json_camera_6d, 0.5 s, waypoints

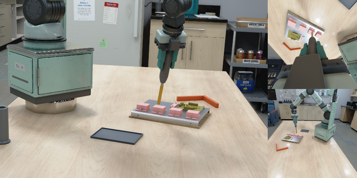R 110 -86 1533, -12 83 54, -95 5 -30, 31. Camera 502, 4 -97 -24
{"arm": {"position": [0.110, -0.086, 1.533], "rotation": [0.275, 0.553, -0.787, -0.953, 0.051, -0.297], "gripper": 0.031}}

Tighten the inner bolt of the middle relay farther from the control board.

{"arm": {"position": [0.112, -0.113, 1.599], "rotation": [0.300, 0.307, -0.903, -0.952, 0.041, -0.303], "gripper": 0.000}}
